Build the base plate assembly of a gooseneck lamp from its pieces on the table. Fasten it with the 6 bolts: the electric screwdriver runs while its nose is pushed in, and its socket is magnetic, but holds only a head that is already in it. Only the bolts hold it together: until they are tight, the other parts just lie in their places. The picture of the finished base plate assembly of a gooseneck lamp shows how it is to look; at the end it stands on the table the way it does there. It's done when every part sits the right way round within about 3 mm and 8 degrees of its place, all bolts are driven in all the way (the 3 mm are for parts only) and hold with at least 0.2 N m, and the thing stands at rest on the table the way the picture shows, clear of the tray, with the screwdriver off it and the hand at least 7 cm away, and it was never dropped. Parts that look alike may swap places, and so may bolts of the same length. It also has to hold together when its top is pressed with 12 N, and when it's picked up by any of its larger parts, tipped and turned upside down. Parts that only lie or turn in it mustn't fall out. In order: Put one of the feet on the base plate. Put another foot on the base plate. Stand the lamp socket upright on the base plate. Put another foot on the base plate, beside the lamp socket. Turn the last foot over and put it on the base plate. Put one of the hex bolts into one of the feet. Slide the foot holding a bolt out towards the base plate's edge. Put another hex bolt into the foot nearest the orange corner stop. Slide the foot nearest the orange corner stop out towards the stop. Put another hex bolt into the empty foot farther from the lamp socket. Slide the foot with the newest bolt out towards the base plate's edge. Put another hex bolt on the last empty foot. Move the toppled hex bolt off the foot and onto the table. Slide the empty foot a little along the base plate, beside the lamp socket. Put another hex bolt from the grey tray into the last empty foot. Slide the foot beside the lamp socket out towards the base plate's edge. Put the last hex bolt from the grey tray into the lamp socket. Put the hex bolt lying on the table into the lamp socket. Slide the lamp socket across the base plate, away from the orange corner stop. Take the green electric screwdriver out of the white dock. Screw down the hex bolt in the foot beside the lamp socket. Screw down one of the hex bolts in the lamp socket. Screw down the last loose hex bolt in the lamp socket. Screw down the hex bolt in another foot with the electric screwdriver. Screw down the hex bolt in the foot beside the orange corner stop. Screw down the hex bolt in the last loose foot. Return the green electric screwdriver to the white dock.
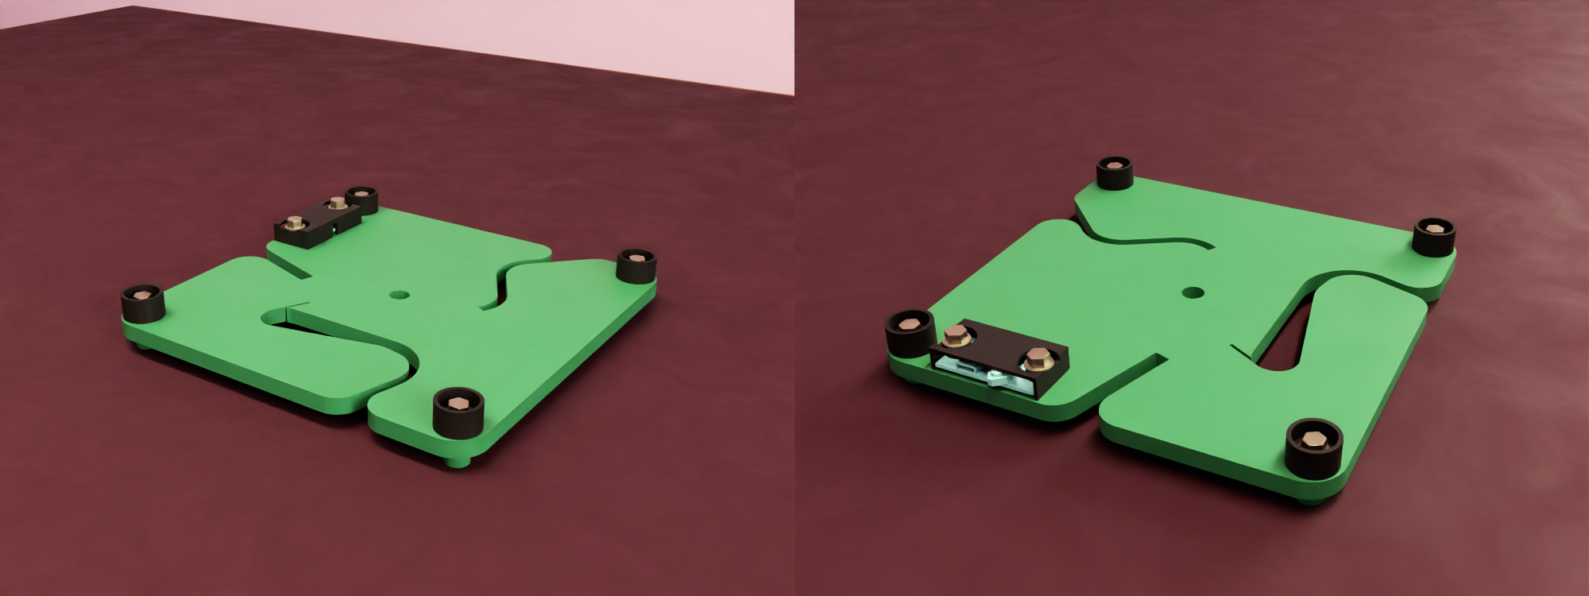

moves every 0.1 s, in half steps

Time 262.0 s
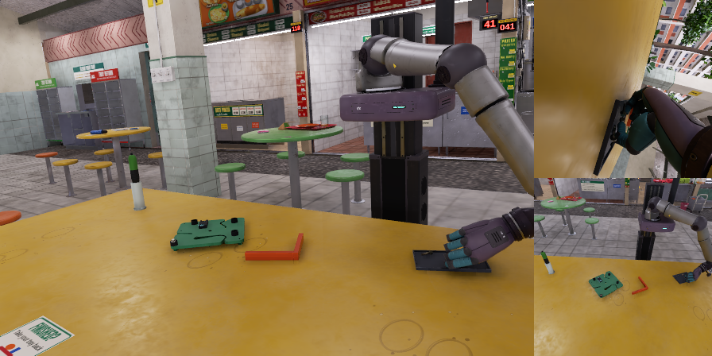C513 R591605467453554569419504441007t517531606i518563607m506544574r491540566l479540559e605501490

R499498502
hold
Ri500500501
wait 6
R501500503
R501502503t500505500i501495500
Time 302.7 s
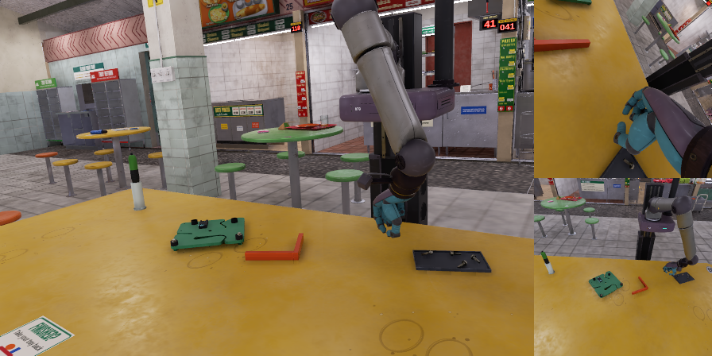C513 R565596487505600501481500598007t518531606i518563608m507544575r490540566l479539560e549467495

R635502458499520497500e523548480
R637502458499518497500
R635502458499518497500e523560480
R625502462499518497500
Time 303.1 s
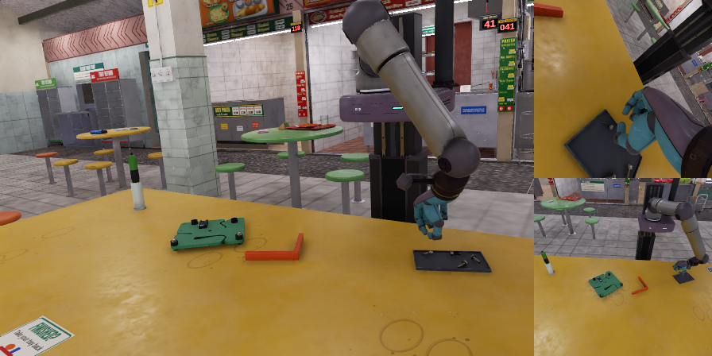C513 R587597480506600501491500600007t518531606i518563608m507544575r490540566l479539560e554474492

R612502467499516497500
R592504475499514497500e523548487
R571502481499510497500
R545500487499508497500
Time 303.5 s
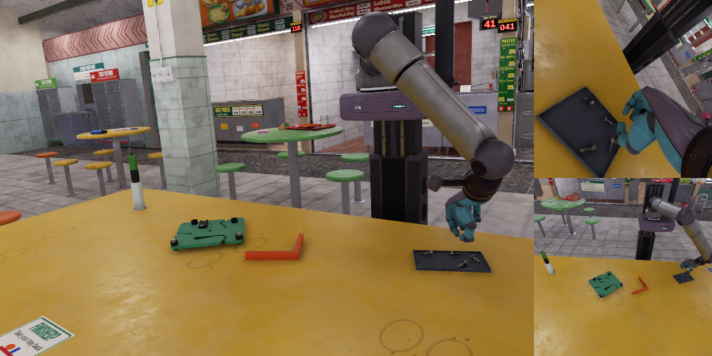C513 R602597475507600500499500600007t518531606i518563608m507544575r490540566l479539560e558482489

hold
hold
hold
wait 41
R499500502499500497500
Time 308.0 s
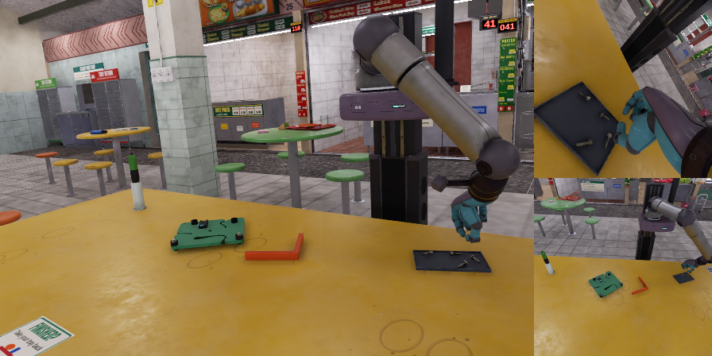C513 R604597475507600500500500600007t518531606i518563608m507544575r490540566l479539560e559483489

R496500502500500493500
R493502503501500484500
R489502502501500477500
R487504501502500468500
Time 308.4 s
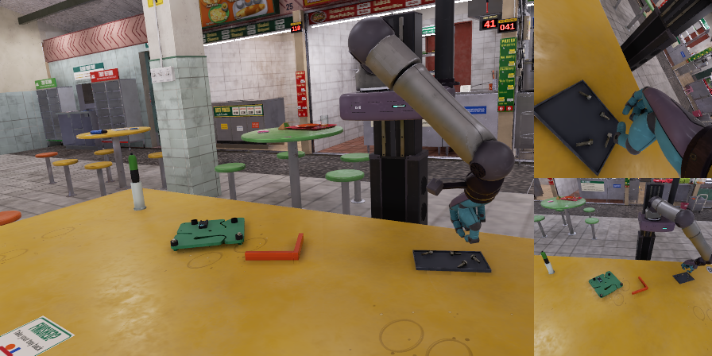C513 R603598475514599501500499600007t518531606i518563608m507544575r490540566l479539560e555484490

R486506500504500462500e429548527
R486508500505500457500e418566536
R484508502504500455500
R483506500504500452500
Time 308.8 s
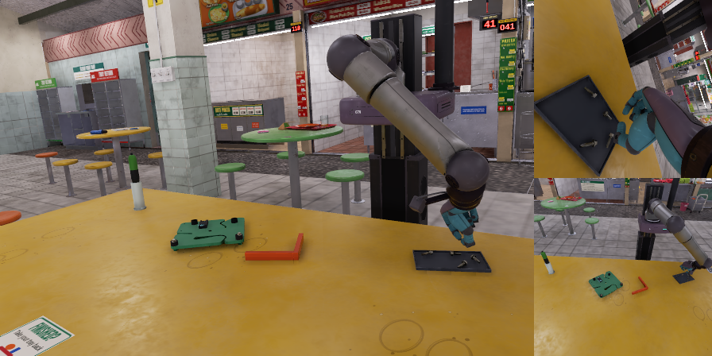C513 R602599474536593503500497600007t518531606i518563608m507544575r490540566l479539560e543493495

R483508500504502452500
R483510500504502452500e451576544
R484510499505502453500e459588547
R484510499505502453500
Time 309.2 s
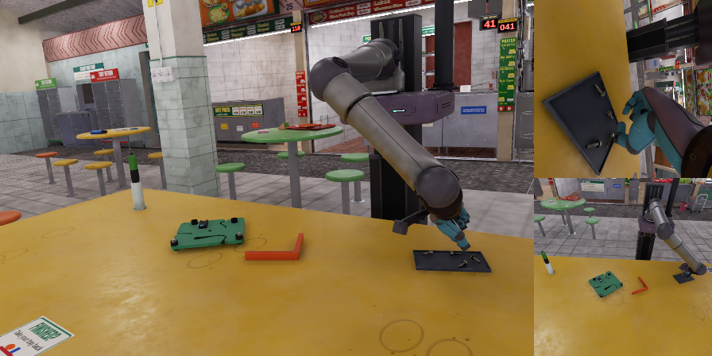C513 R600600474559580505499495600007t518531606i518563608m507544575r490540566l479539560e534504501

R484514502504502455500
R486512500505504457500
R487510501503504463500
R489514502503502471500
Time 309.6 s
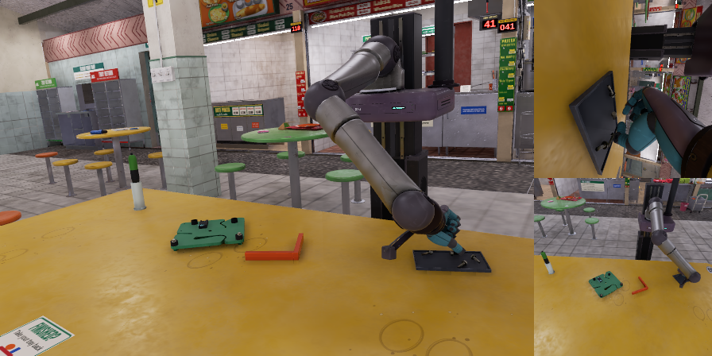C513 R598601474577564506499492600007t518531606i518563608m507544575r490540566l479539560e532516507

R493520503
R498522503500500490500
hold
hold
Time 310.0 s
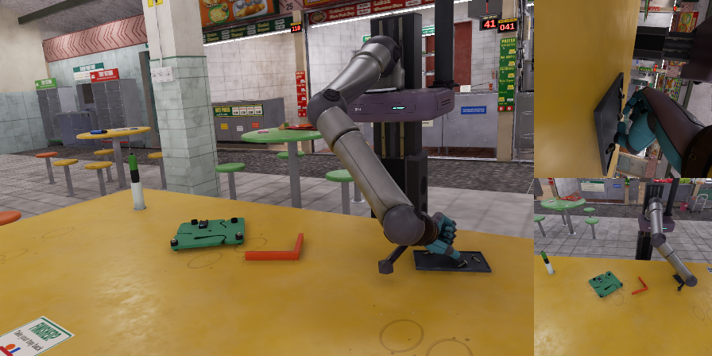C513 R598604474582557506499491600007t518531606i518563608m507544575r490540566l479539560e533521508

R499500502500500500500
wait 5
R501500503
R499502504
hold
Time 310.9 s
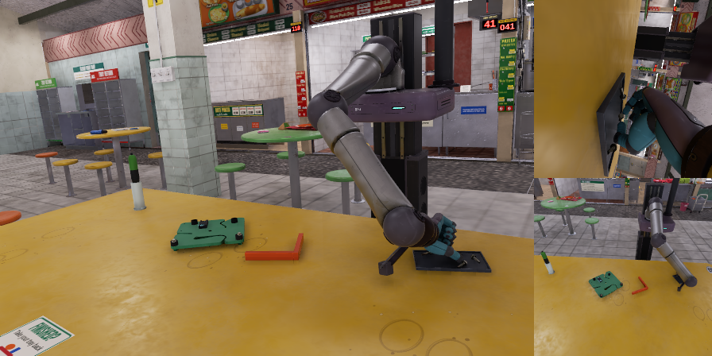C513 R598604474582557506499491600007t518531606i518563608m507544575r490540566l479539560e533521508

R498502503
R498502503
hold
R499502504
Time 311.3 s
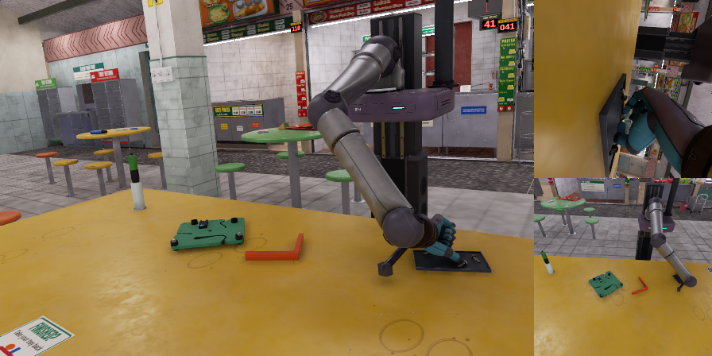C513 R598605474582557506499491600007t518531606i518563608m507544575r490540566l479539560e533522508

R498502503
R499502502
R499498502
hold
hold
Ri500500499
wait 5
R501500503
Rt500505500i500496500e501512506
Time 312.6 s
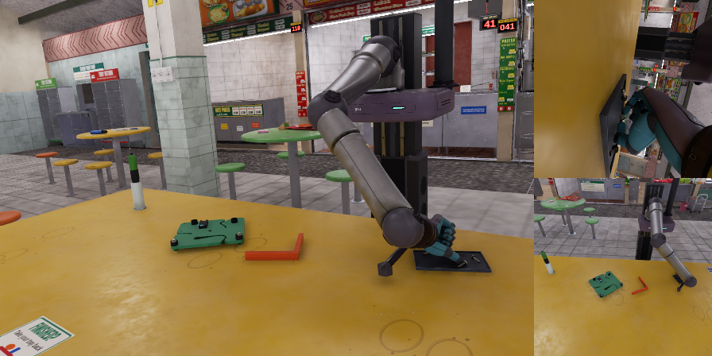C513 R598605474582557506499491600007t518531606i518563607m507544575r490540566l479539560e533522508

hold
R498500503i500496500
Ri500496500
Rt500499500i500496500
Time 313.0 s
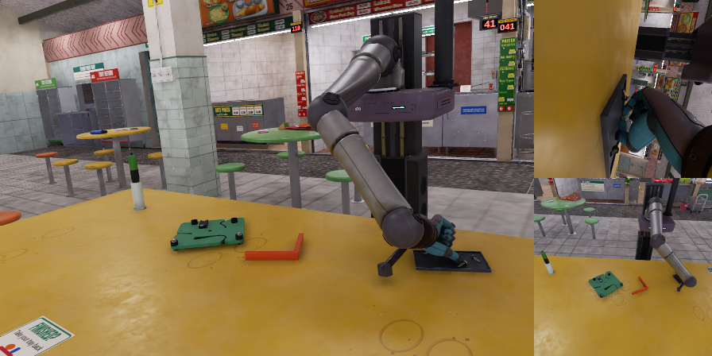C513 R597605474582557506499491600000t517536606i518558608m507544575r490540566l479539560e533523509

Ri500499500m500500499r500500499l500500499
Rm500500497r500500498l500500498
Rt501501499i500499499r500500497l500500497
Rt501501500m500500497
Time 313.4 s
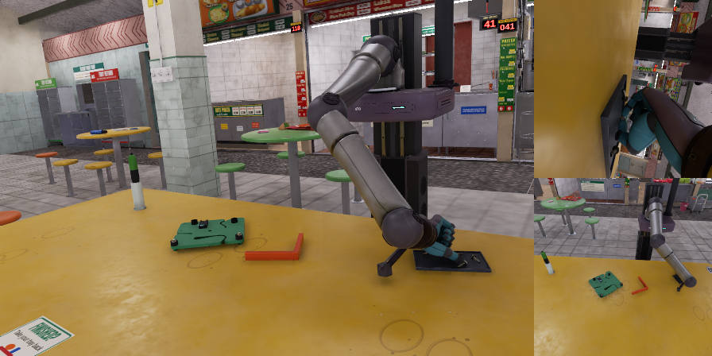C513 R597605474582557506499491600001t517535606i518557608m507544572r490540564l479540558e533523509

hold
Rr500501499
hold
hold
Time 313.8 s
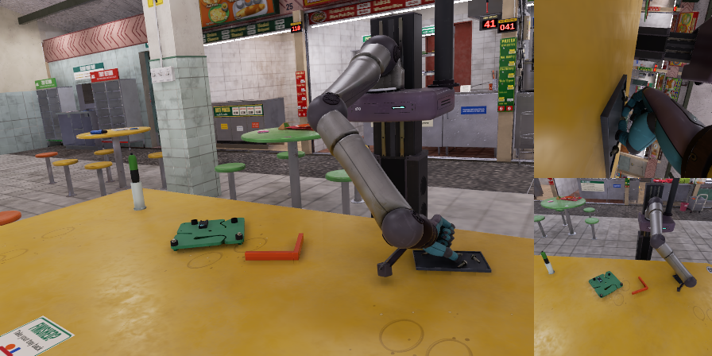C513 R597605474582557506499491600001t517535606i518557607m507544570r490541562l479540557e533523509

R502496501
R502494501
R502492501
R502490501
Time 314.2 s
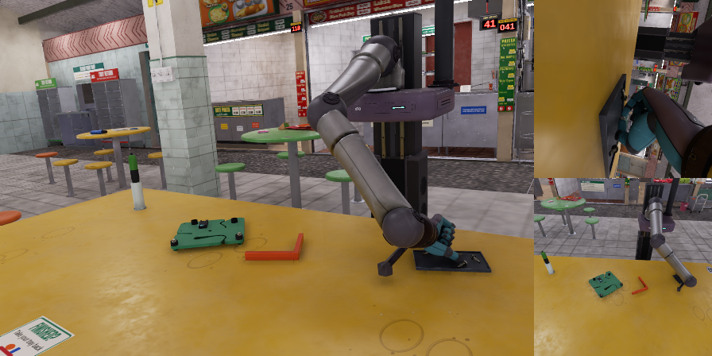C513 R598605474582557506499491600000t518535606i518557607m507544570r490541562l479540557e533523509

R499490502
R498490503
R498492503
hold
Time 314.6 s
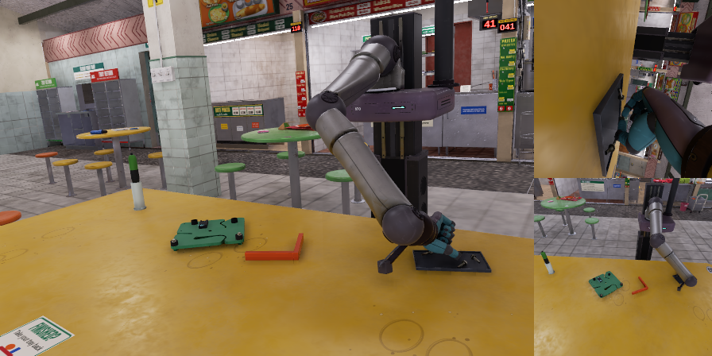C513 R597604474582557506499491600000t518535606i519557607m507544570r490541562l479540557e532522509

hold
hold
hold
Rt499501499i500499500
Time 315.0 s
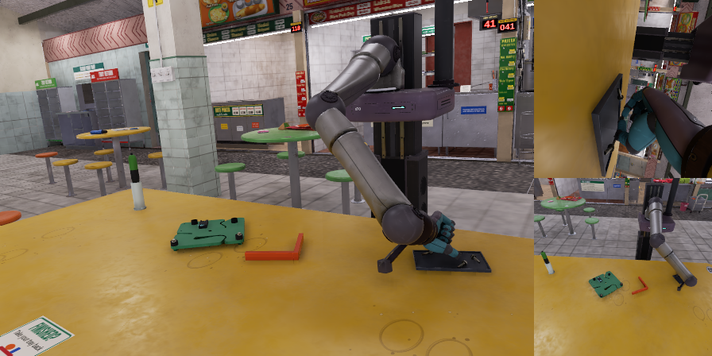C513 R597603474582557506499491600000t518535606i519557607m507544570r490541562l479540557e532522509

hold
hold
hold
hold
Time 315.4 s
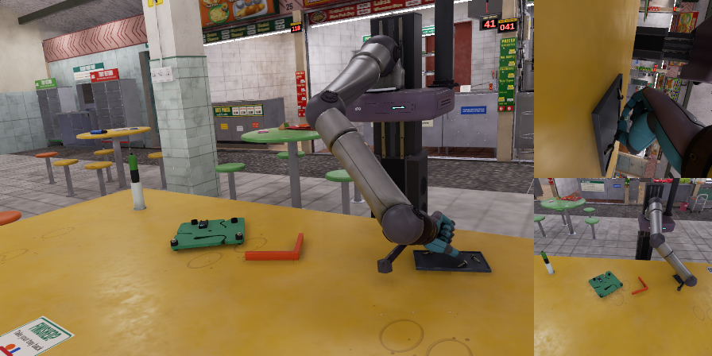C513 R597603474582557506499491600000t517535606i518557608m507544570r490541562l479540557e532522509

hold
hold
hold
hold
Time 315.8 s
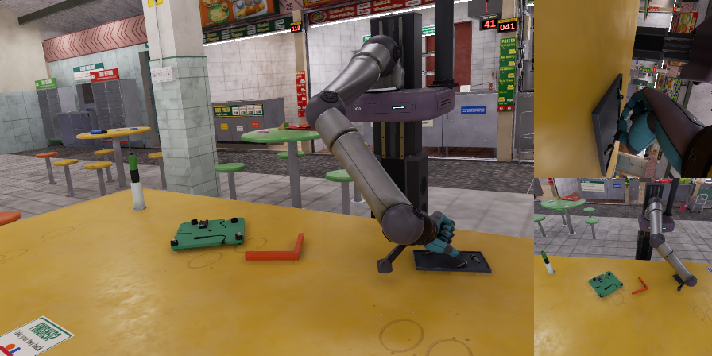C513 R597603474582557506499491600000t517535606i519557608m507544570r490541562l479540557e532522509

hold
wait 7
Rt501501500
hold
hold
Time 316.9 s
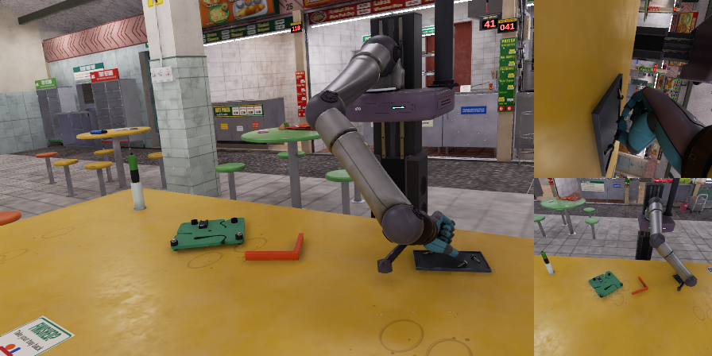C513 R597603474582557506499491600000t517535606i519557608m507544570r490541562l479540557e532522509

Ri500499500
hold
hold
Rt500502499
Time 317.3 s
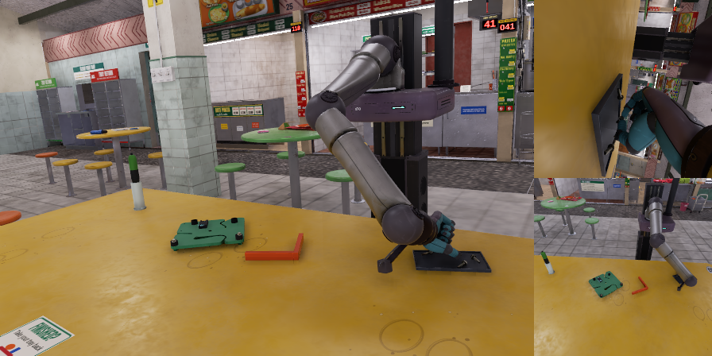C513 R597603474582557506499491600000t518535606i518557608m507544570r490541562l479540557e532522509

hold
R499496502
R498482503
R497468505
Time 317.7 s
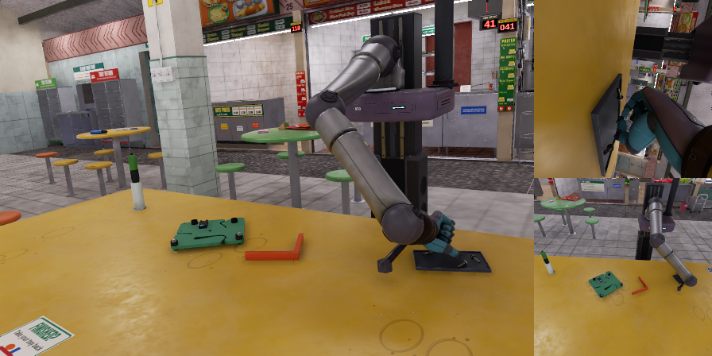C513 R597603474582557506499491600000t517536606i518557608m507544570r490541562l479540557e532522509

R487458508499502502500i501498499
R477458513498506503500i500499499
R459468521494512508500
R504506501500498500500i500499500
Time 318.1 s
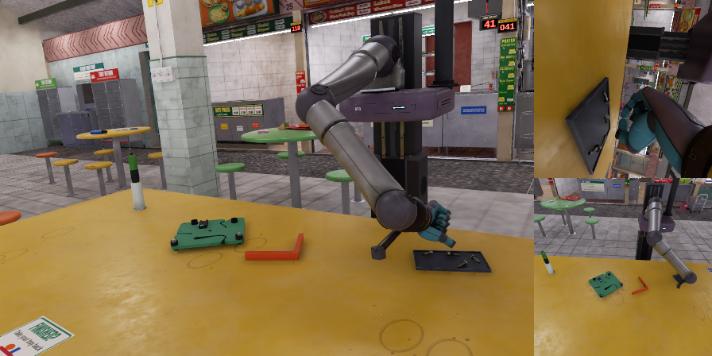C513 R594597475581559503502493600000t518537605i519555607m507544570r490541562l479540557e525517513

hold
hold
hold
hold
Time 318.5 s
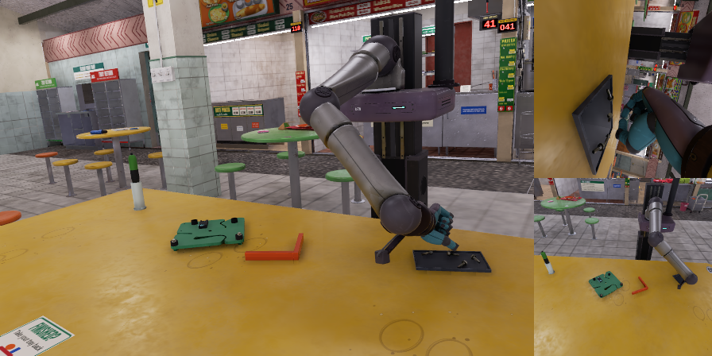C513 R597599474581558505499492600000t518537605i519554607m507544570r490541562l479540557e529519510

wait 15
Rt500501500i500499499l500500499
Rm500500499r500500499
Ri500499500
Rm500500498l500501499
Rt500501500i500499500r499500499
hold
